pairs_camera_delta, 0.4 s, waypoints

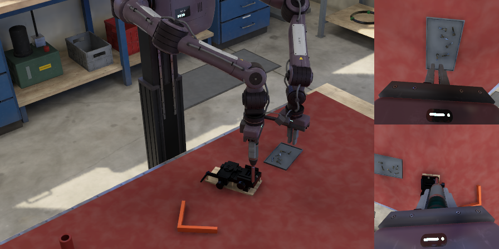R 225 89 1771, 6 82 56, -32 55 -77, 34. L 408 62 2033, 5 83 56, -81 -29 51, 10. Base. Camera 1263, -5 -83 -56

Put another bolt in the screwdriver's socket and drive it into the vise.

R: position x=-1 y=+8 z=+5 rotation rx=-0.3 ry=-0.6 rz=+0.0 grip=-34 | L: position x=+0 y=+0 z=+0 grip=+1 | base forward=+0 left=+0 turn_left=+0.0
